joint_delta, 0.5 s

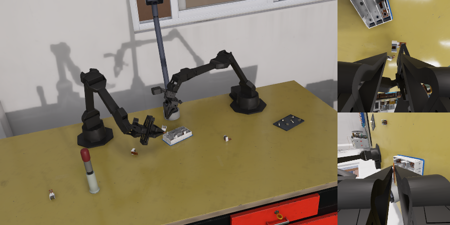R joints 30 15 118 80 63 142, 320 -116 110, -24 87 -43, 13 -41 -90, 3. L joints 67 32 56 2 67 -24, 286 -80 176, 13 -40 -91, 99 2 14, 23. Camera 1875 -343 1095, -86 15 -49, 23 97 -10

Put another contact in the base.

R500500500500500500497 L499507506503484497500
